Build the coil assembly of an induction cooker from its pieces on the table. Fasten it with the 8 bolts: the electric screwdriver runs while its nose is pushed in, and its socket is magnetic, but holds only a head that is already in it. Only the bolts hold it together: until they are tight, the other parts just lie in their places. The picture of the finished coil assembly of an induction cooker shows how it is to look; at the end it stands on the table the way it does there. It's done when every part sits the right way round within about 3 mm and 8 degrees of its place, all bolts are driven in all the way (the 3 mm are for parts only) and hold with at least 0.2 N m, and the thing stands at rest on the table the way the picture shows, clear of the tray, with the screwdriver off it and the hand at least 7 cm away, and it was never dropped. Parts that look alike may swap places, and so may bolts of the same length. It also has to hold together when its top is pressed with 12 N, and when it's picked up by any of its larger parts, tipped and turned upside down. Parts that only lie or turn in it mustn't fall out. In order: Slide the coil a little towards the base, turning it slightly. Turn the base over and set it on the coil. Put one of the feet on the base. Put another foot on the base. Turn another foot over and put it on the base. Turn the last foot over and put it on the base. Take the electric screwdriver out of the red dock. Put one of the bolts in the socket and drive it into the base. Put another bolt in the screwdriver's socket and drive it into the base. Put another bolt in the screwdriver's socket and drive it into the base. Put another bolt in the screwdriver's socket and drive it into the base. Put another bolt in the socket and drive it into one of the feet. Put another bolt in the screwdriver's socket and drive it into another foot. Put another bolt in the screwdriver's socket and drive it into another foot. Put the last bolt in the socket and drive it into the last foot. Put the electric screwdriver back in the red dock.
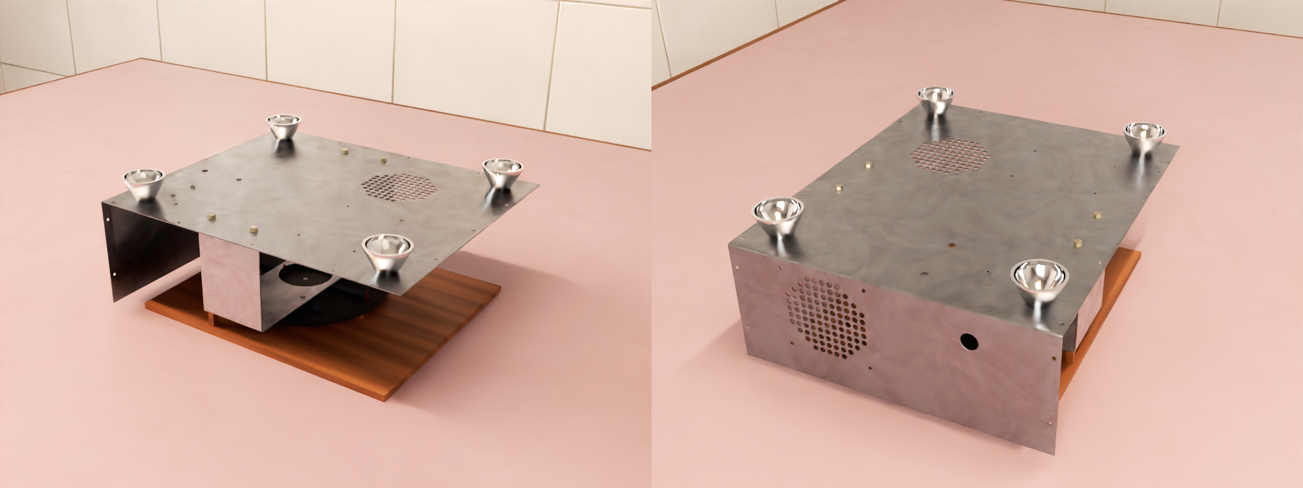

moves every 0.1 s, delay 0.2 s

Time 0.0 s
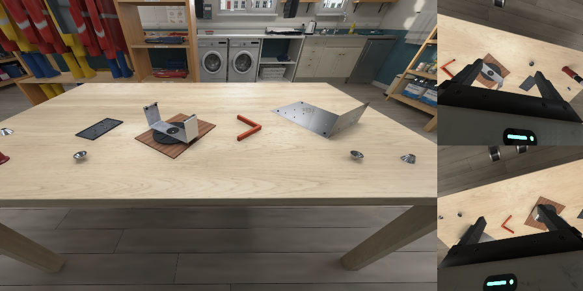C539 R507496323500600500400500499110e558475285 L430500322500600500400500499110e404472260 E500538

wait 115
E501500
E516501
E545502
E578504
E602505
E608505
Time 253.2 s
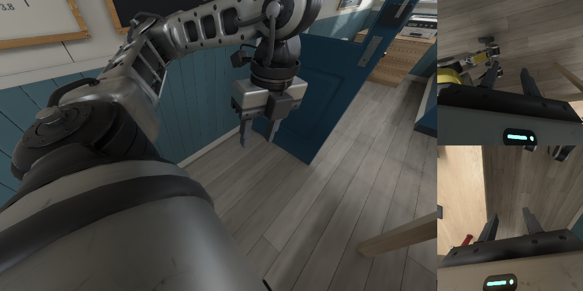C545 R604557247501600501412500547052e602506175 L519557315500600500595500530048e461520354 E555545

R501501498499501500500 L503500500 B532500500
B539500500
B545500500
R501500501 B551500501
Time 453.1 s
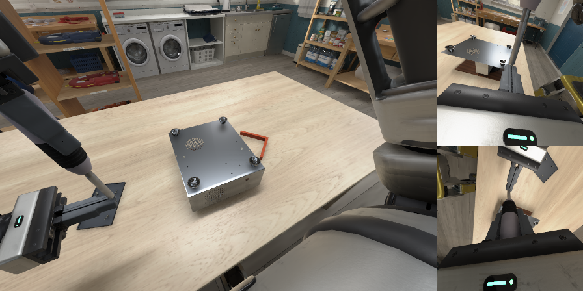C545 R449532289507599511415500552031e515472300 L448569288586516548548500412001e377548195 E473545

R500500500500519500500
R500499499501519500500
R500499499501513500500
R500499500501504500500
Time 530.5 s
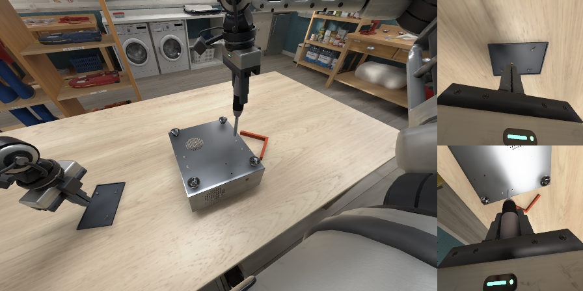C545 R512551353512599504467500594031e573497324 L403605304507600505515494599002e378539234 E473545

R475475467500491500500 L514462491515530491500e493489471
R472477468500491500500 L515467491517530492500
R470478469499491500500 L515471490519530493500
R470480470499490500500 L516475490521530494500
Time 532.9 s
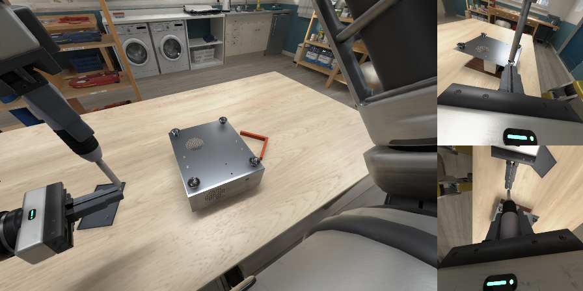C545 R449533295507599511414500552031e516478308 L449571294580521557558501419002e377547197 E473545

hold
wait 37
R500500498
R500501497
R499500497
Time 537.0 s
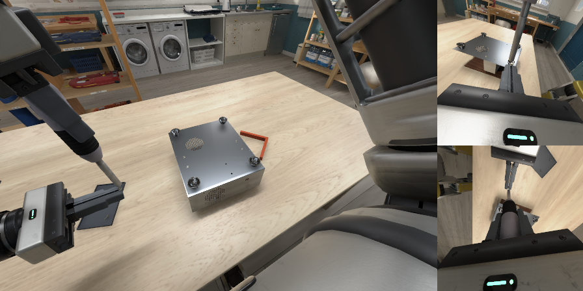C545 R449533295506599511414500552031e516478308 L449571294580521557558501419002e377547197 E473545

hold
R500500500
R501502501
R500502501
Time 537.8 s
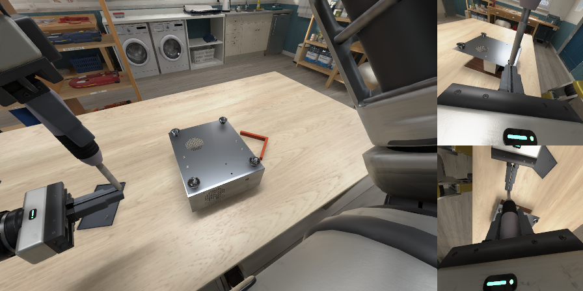C545 R449534295506599511414500552031e515479308 L449571294580521557558501419002e377547197 E473545

R501500499 L500500500
R501500500
R501500501
R500500502
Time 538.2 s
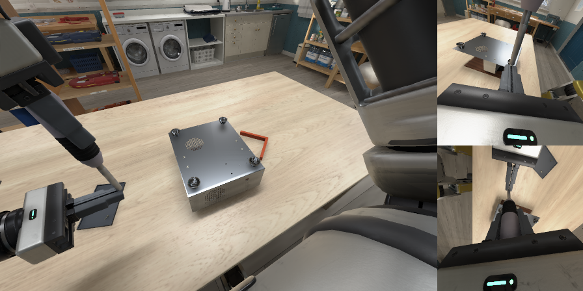C545 R449534294506599512414499552031e515479308 L449571293580521557558501418002e377547197 E473545

hold
hold
R500500499
R500500499501507499500
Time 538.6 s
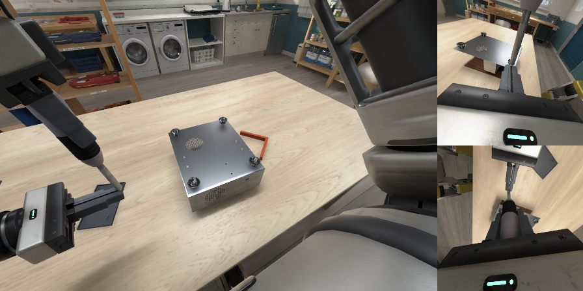C545 R449535295506599511414500552031e515479308 L449571294579521557558501419002e377547197 E473545

R501499499500515500500
R501499499500519500500
R501499499500520500500
R500500499500520500500
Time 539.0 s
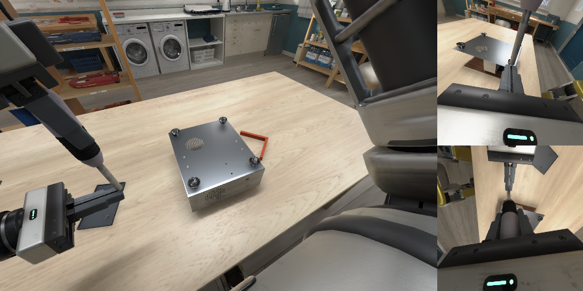C545 R450534294508599510423499564031e515478307 L449571294580521557558501418002e377547197 E473545

R500500499500519500500
R500500499500519500500
R501500499500519500500e500496494
R500500499500519500500
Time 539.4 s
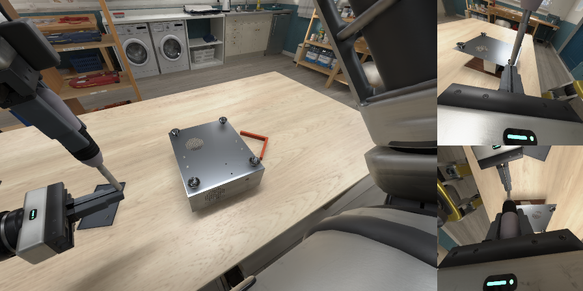C545 R450535294511599508445500584031e514477306 L449572294580521557558501419002e377547197 E473545

R500500499500520500500
R500500499500520500500
R500500499500519500500
R500499499500519500500
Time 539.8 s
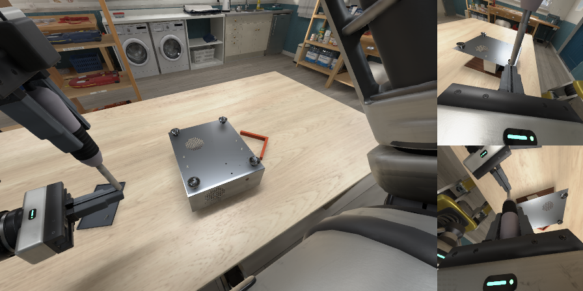C545 R450534294513599504473500596031e514476304 L449571294580521557558501419002e377547197 E473545

R500499500500519500500
R500499500500519500500
R500499499500518500500e502495495
hold
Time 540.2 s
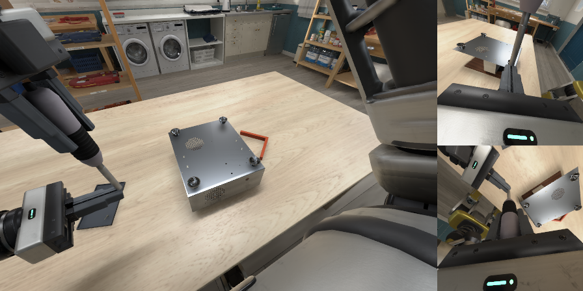C545 R450534293513599500501500600031e514475302 L449571294580521557558501419002e377547197 E473545

R501499500500501500500
R501499501500496500500
R501500501500495500500
R500500500500495500500
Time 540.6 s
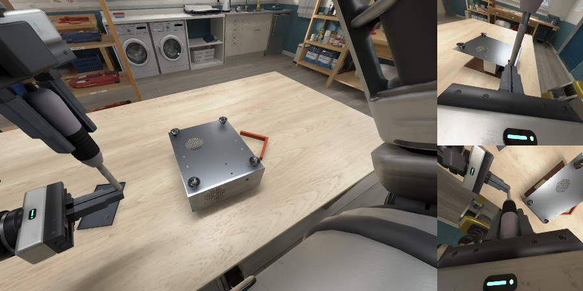C545 R450535293513599498513500599031e514474301 L449571294580521557558501419001e377547197 E473545

R500500500501496499500
R500500500501497499500
R501500500500499500500
R501500500500500500500
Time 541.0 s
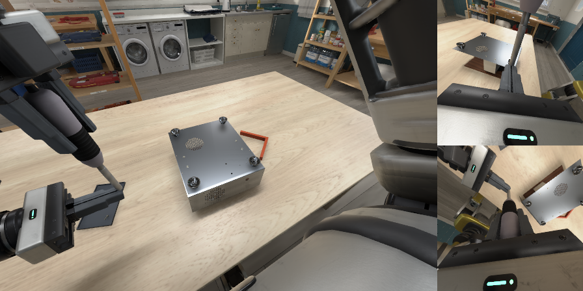C545 R450535293513599500506500600031e514474302 L449571294580521557558501419001e377547197 E473545

hold
hold
hold
hold
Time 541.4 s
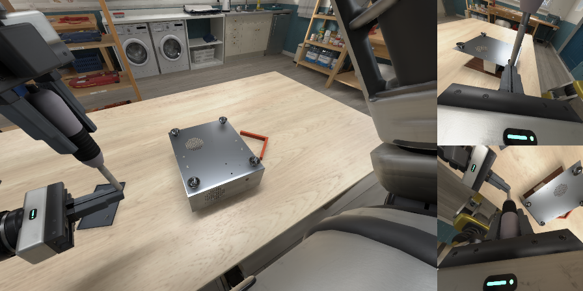C545 R450535293513599500505500600031e514474302 L449571294580521557558501418001e377547197 E473545

hold
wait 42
L500500500500500500514
L500500500500500500511
R500499500
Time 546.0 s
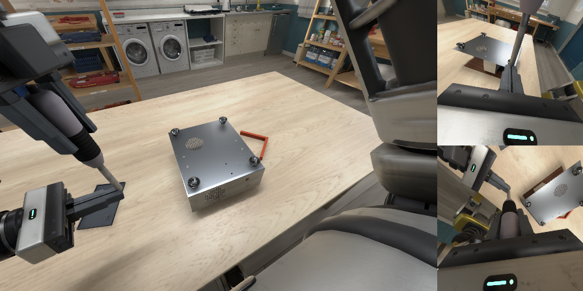C545 R450535293513599500505500600031e514474302 L449571294580521557558501418001e377547197 E473545

R500497500 L498500499
R500495500 L496500497
R501491502500499500500 L490498494502501504500
R502486505500498500500 L482495493504502509500
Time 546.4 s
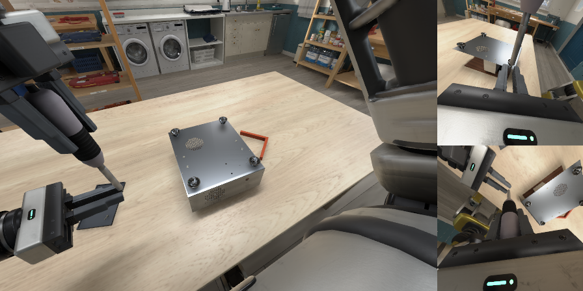C545 R450535293513599500505500600031e514474302 L448571293580521557558501419012e377547197 E473545

R505483510500496500500 L476493496506504515500
R507483517500494500500 L472495500508507522500
R508487525500492501500 L472498505510510528500
R507492531500491501500 L474502511511513531500
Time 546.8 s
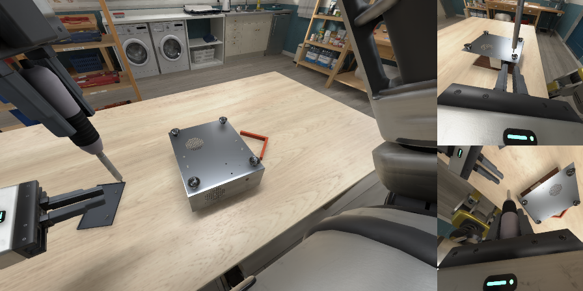C545 R452529297513599500501500600031e516474302 L440569291578531555553516417012e376542193 E473545

R507497535500491500500 L477506515511515532500
R506501537500491500500 L479510518511517532500
R506504539500491500500e504508511 L481513520509518531500e497500534
R505506540500491500500 L483515520508520530500
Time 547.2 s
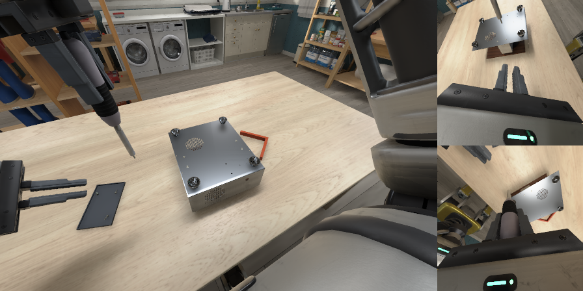C545 R455526311513599502488500599031e519476307 L429571296567557547519548415012e375540198 E473545

R505509541500491500500 L484517521507522530500
R505511542501491500500 L485520521505524529500
R505513543501491500500 L485522522503525527500
R504515542500490500500 L485525522501526526500
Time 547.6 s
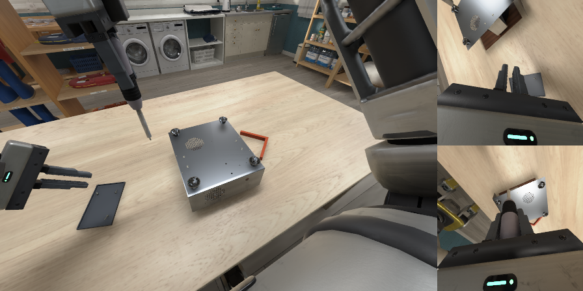C545 R457530328512599503474500597031e521480313 L421578305550579536468555423012e374540214 E473545

R503517542500490500500 L485528522500527525500
R504520542501491500500 L486531521498528524500
R503523541501492500500 L488535519497528522500
R501526539500492500500 L490540518496527519500
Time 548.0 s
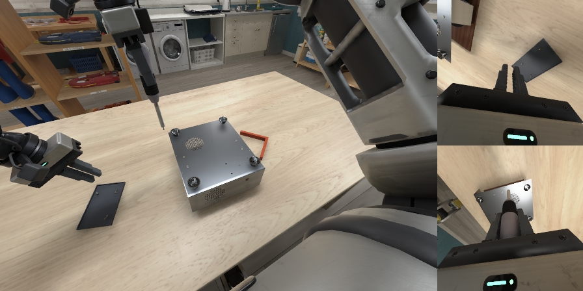C545 R459537347512599505460500592031e520488318 L414589315528594521423535447012e378541232 E473545

R499528533500493500500 L491543514495522516500
R498529526501495500500 L492543509496517512500
R499526517501497500500 L495537505498511507500
R498521508500498500500 L497529503499506504500
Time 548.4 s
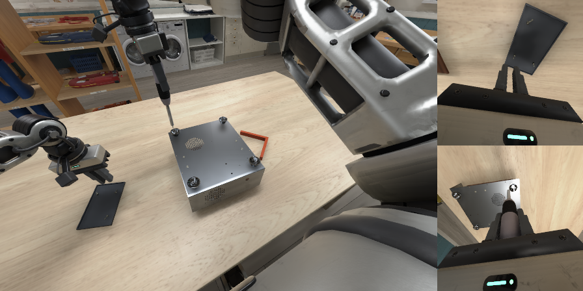C545 R459549363511599506450500587031e515498322 L410607322507599507403508478012e385544247 E473545

R498514503 L499519501
R499508500 L500510500
R500504499 L500505500
hold
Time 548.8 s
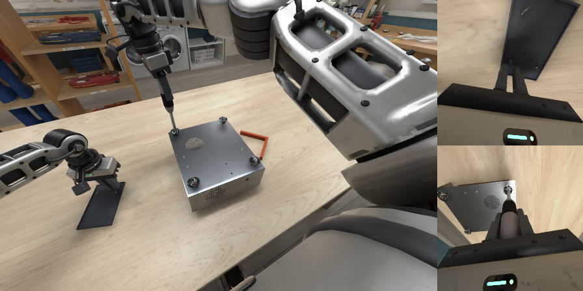C545 R458558367511599507448500586031e513505324 L409618323502600505401503486012e389549251 E473545

hold
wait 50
R500499501
R500500501
R500501501
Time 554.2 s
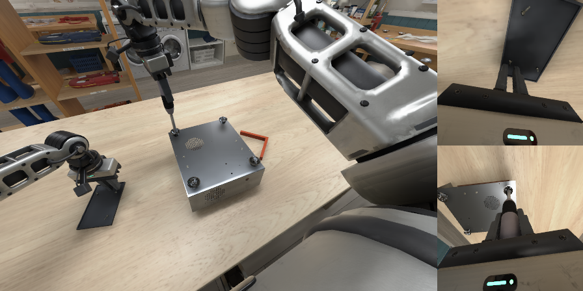C545 R458558367511599507448500586031e513505324 L409619323502600506401503486012e390549251 E473545

hold
R500500500
R500501499
hold
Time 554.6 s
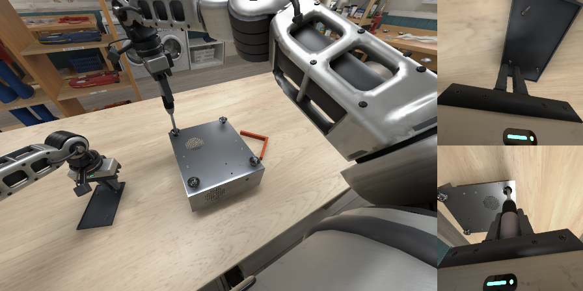C545 R458559367511599507448500586031e513505324 L409619323502600506401503486012e390549251 E473545

hold
hold
hold
hold
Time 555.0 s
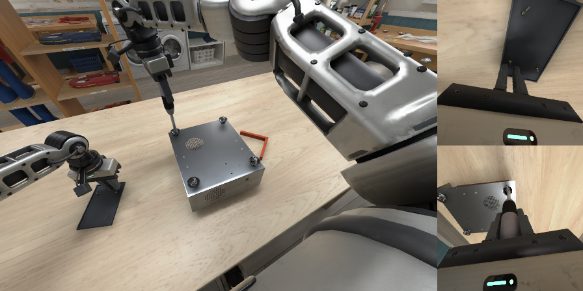C545 R458559367511599507448500586031e513505324 L409619323502600506401503486012e390549252 E473545

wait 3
R500499500
R500498500
R500497499
R500497498
R500498498
hold
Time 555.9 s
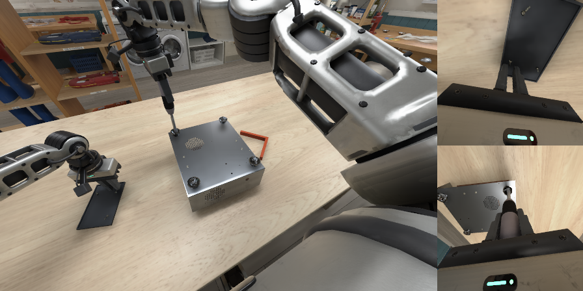C545 R458559367511599507448500586031e513505324 L409619323502600506401503486012e390549251 E473545

hold
R500500500
R500502499
R500502499
R499501500
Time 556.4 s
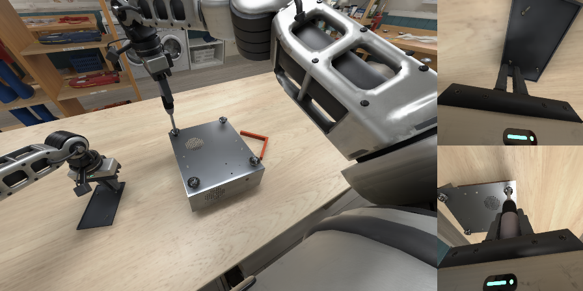C545 R458559366511599507448500586031e513505324 L409619323502600506401503486012e390549251 E473545

R499500501
hold
hold
hold
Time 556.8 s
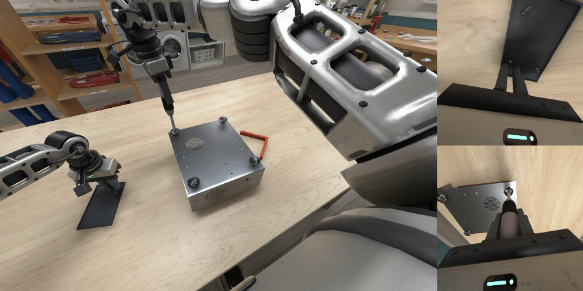C545 R458560366511599507448500586031e513506324 L409619323502600506401503486012e390549251 E473545

R500499500
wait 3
R500500500
R500501500
R500501500
R500501500
R500500501
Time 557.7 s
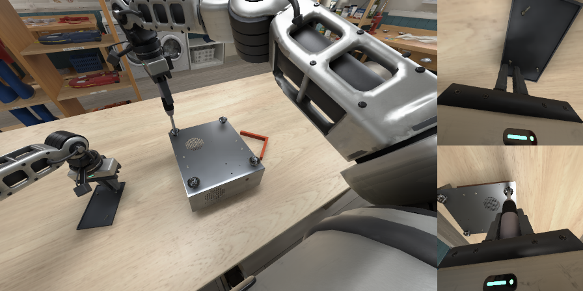C545 R458560367511599507448500586031e513506324 L409619323502600506401503486012e390549251 E473545

R499500501
hold
R499500498
R500501497
